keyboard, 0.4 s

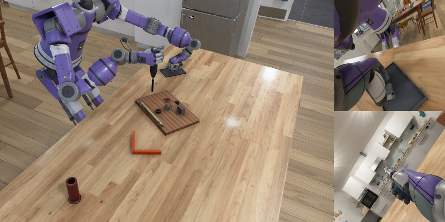R 39 641 1288, 83 -8 55, 54 -6 -84, 0, tips 65 95 80, 21 37 77, 5 34 74, -11 32 72. L 114 948 1633, -6 100 -2, 95 7 30, 2, tips 17 -34 106, 18 -59 108, 6 -43 74, -10 -40 66. Base. Camera 1717, 5 62 79, 100 -8 0

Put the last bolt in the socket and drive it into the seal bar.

L> f9 w1 x1
